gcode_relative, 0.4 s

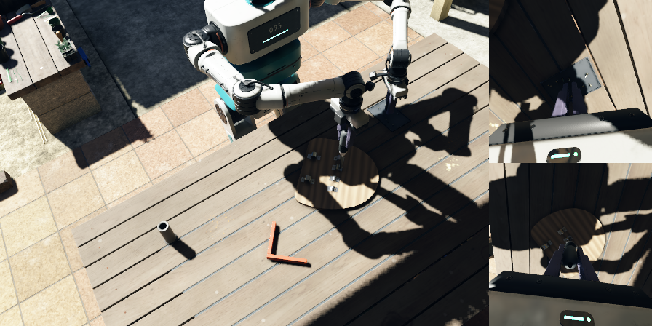R 499 33 182, 0 0 -100, 100 -1 0, 31. L 401 346 40, 1 3 -100, -93 36 0, 8. Base. Camera 1113 -584 1287, -54 21 -81, 51 85 -12

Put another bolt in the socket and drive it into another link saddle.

T1 G91 G1 X3.1 Y0.1 Z0.2 A0.0 B0.0 C0.0 S21.8
T2 G91 G1 X0.0 Y0.0 Z0.0 A0.0 B0.0 C0.0 S9.3
